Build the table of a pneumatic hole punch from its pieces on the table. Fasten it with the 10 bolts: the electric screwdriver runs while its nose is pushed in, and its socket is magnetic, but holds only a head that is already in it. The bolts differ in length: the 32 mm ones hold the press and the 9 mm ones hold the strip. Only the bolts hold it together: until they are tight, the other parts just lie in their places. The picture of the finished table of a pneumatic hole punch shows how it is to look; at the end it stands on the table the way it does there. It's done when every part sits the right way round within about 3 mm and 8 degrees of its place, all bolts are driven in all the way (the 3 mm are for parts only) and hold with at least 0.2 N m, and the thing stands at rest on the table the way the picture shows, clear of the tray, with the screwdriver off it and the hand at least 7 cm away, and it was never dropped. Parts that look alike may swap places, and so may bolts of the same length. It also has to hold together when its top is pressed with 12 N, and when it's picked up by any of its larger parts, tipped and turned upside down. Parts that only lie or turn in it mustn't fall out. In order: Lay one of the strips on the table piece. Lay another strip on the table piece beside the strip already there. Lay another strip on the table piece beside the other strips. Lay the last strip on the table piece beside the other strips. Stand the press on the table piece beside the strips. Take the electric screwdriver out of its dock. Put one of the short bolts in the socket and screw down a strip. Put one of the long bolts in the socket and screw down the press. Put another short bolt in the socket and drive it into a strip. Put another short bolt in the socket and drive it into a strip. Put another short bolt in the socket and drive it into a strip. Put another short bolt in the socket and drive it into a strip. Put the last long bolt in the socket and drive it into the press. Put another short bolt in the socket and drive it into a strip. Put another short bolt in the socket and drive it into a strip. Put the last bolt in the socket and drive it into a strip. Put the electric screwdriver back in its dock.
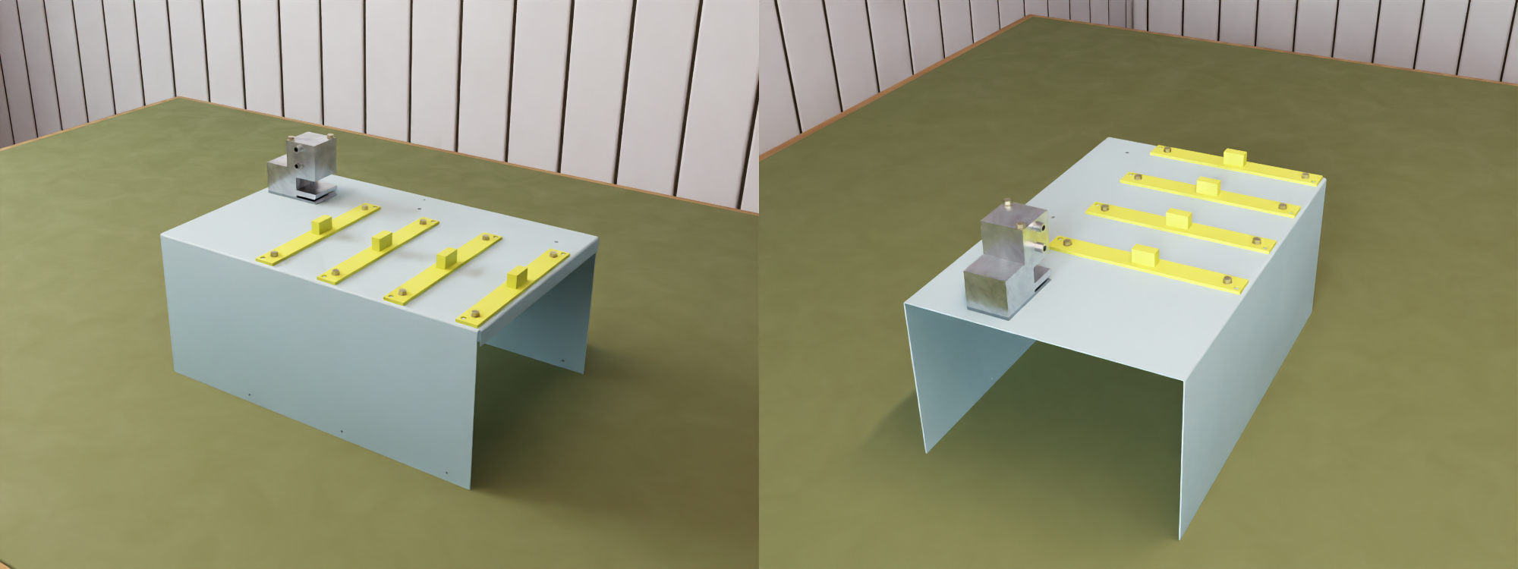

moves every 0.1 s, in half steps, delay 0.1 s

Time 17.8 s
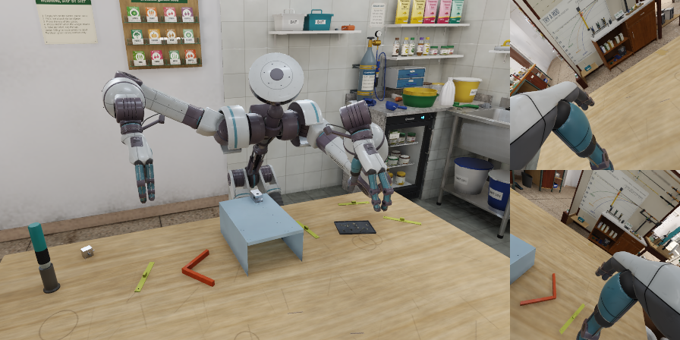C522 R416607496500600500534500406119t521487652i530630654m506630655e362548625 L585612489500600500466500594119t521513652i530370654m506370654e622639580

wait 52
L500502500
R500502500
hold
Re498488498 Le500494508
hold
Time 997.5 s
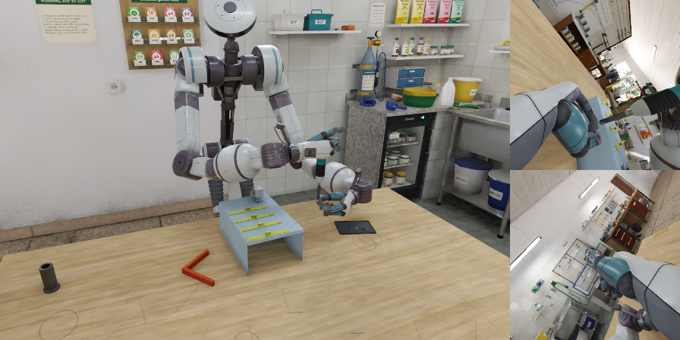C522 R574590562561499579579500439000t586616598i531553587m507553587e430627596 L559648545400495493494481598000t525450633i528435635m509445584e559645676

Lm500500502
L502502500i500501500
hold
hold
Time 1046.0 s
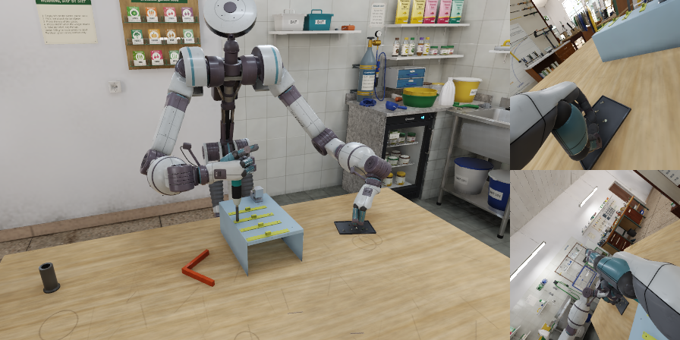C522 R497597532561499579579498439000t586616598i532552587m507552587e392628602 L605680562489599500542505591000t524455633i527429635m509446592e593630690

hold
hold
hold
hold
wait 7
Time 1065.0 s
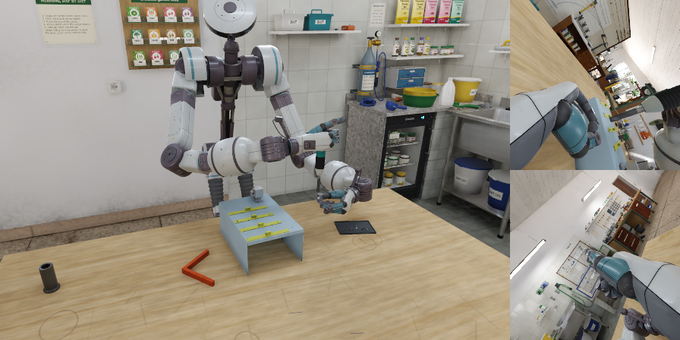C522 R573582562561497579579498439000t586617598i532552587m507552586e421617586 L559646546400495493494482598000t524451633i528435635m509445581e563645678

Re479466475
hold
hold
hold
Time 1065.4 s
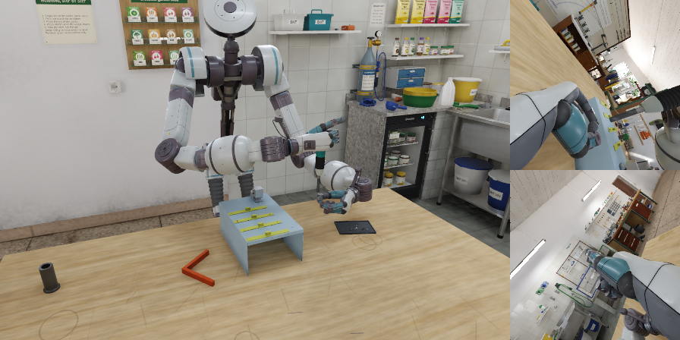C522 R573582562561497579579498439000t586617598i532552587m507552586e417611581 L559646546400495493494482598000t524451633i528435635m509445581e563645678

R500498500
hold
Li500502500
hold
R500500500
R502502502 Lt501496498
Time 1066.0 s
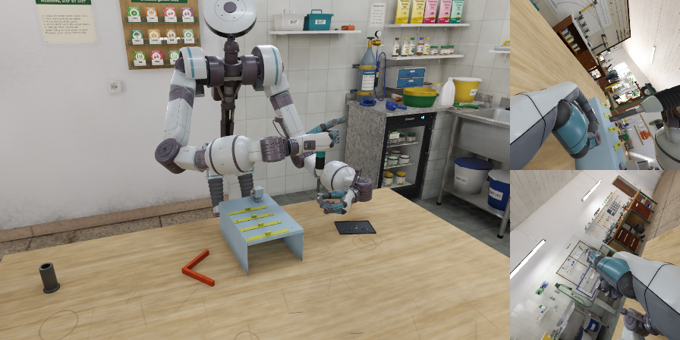C522 R573582562561497579579498439000t586617598i532552587m507552586e417611581 L559646546400495493494482598000t524451633i528435635m509445581e563645678

R504512502
R504520502
R504524502
R504522502
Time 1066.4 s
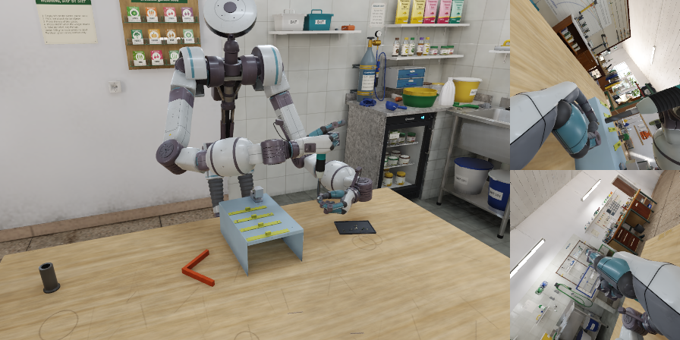C522 R573585562561497579579499439000t586617598i532552587m507552586e418612582 L559646546400495493494482598000t524451633i528435635m509445581e563645678

R502516502e500502502
R500514500
R502512500
R504512502
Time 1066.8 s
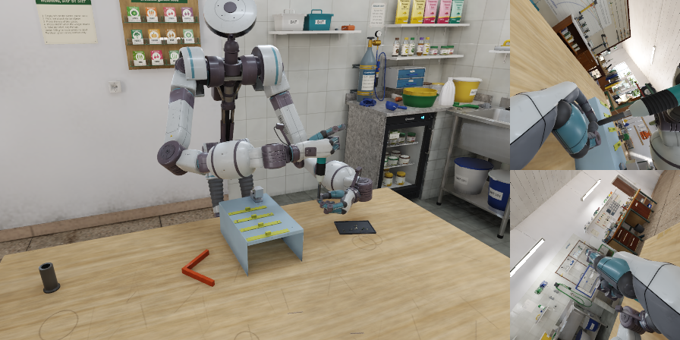C522 R574588562561497579579498439000t586617598i532552587m507552586e419614583 L559646546400495493494482598000t524451633i528435635m509445581e563645678

R506514502
R506514502
R504512502
hold
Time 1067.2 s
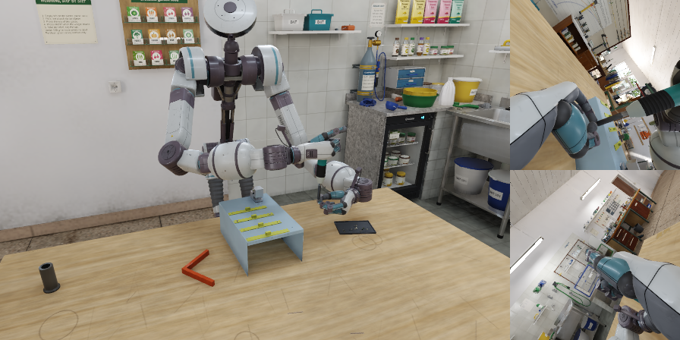C522 R575591562561498579579499439000t586616598i532552587m507552586e419614583 L559647546400495493494482598000t522451633i528435636m509445581e563645678

hold
Rm500502493 Li501503498
R500502500
R498498500
R494494500 Lt504497499
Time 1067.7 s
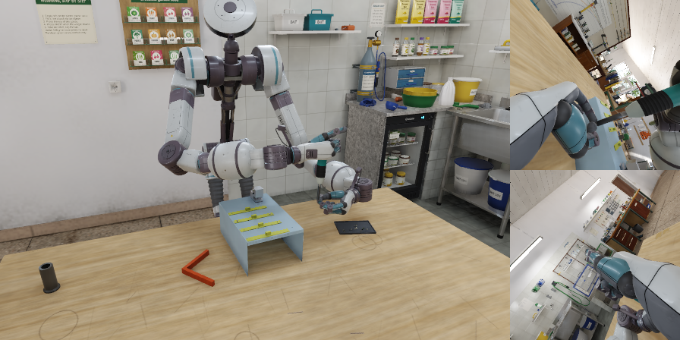C522 R575591563561499579579499439000t586616598i532552587m507552586e419614583 L559646546400495493494482598000t522450633i528433636m509445581e563645678

R492492498
R492492498
R494492498 Li500504498
hold
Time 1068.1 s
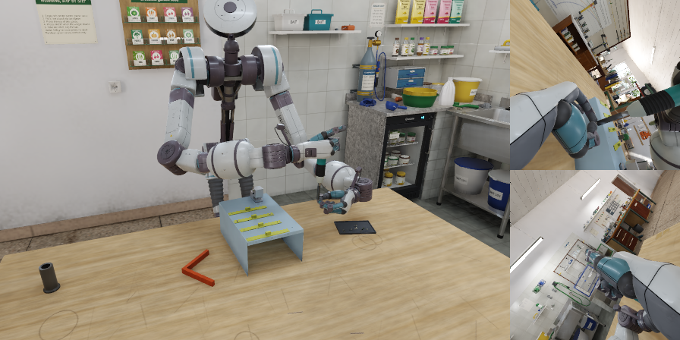C522 R574590562561498579579499439000t586616598i532552587m507552586e418614583 L559646546400495493494482598000t523450633i528434636m509445581e563645678

hold
hold
hold
hold
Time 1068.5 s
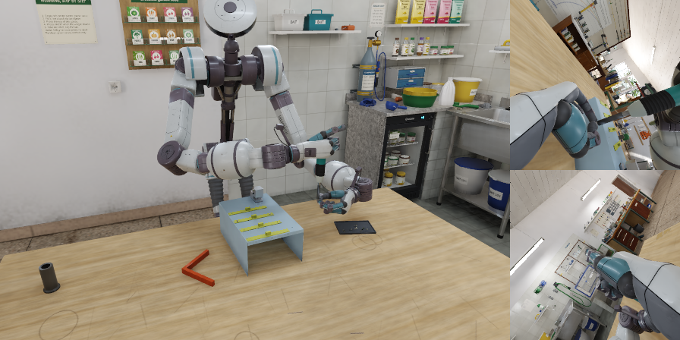C522 R574589562561497579579498439000t586616598i532552587m507552586e418614583 L559646546400495493494482598000t524450633i528434636m509445581e563645678

Li501504498
hold
hold
hold
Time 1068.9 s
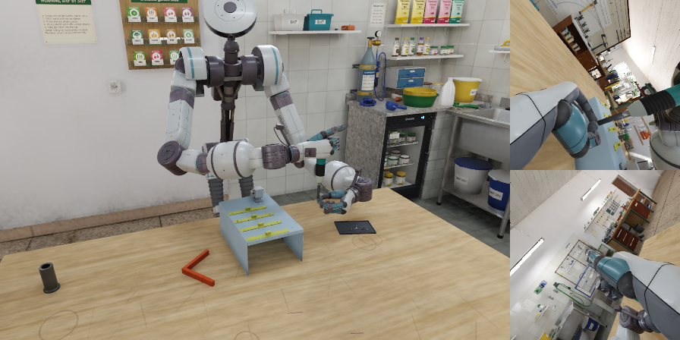C522 R573589562561497579579498439000t586616598i532552587m507552586e418614583 L559646546400495493494482598000t524450633i528434636m509445581e563645678

hold
R500500502 Lt502497499
R502502502
R506506502
R506510502
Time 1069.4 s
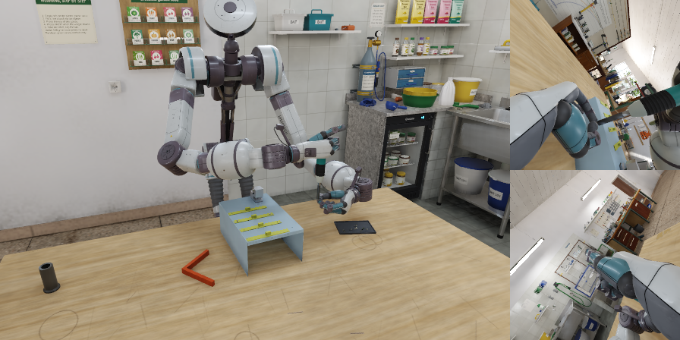C522 R574589562561497579579498439000t586616598i532552587m507552586e419614583 L559646546400495493494482598000t524450633i528434636m509445581e563645678

R506512502
R506512502
R506512502e506506504
hold
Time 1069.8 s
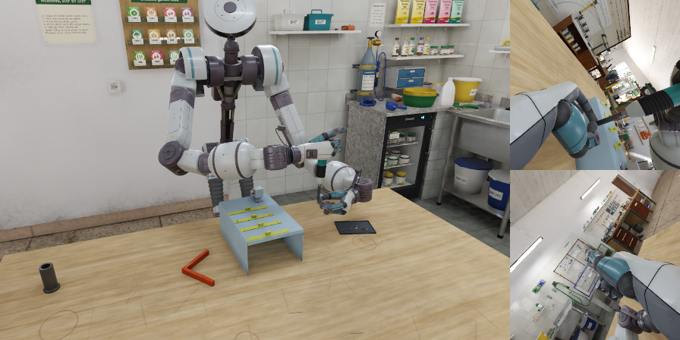C522 R575591562561499579579499439000t586616598i532552587m507552586e420614583 L559646546400495493494482598000t522450633i528434636m509445581e563645678

Li501504497
hold
hold
R498502500
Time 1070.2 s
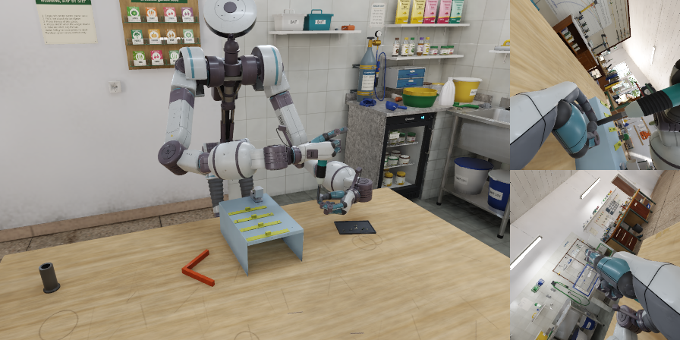C522 R575591563561500579579499439000t586616598i532552587m507552586e419613583 L559646546400495493494482598000t522450632i528433637m509445581e563645678

R496498500
R494494500
R490492497
R490492497
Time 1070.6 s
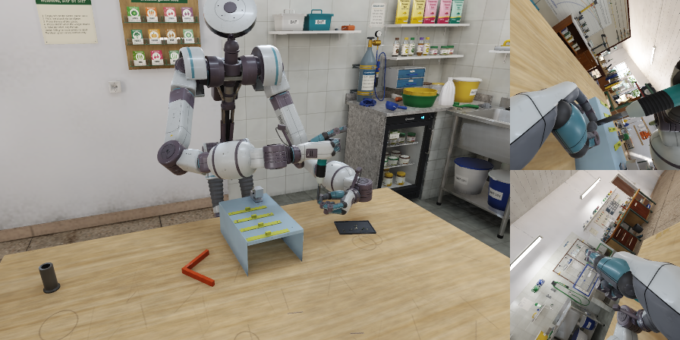C522 R575590563561499579579499439000t586616598i532552587m507552586e419613582 L559646546400495493494482598000t522450632i528433636m509445581e563645678

R492492498
R494494498
hold
hold
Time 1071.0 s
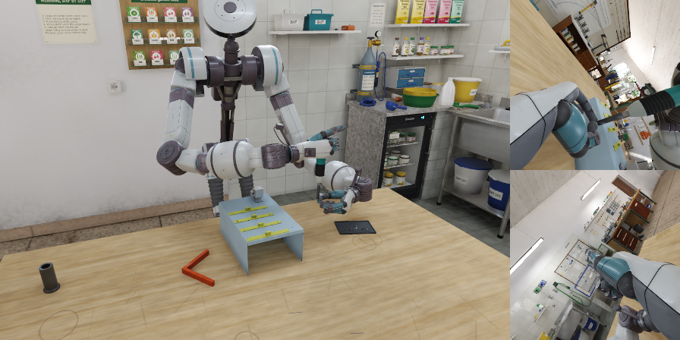C522 R573589562561498579579498439000t586616598i532552587m507552586e418614583 L559646546400495493494482598000t523450633i528434636m509445581e563645678

Lt502498499
hold
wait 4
Lt502499500
Li500504498m500500501
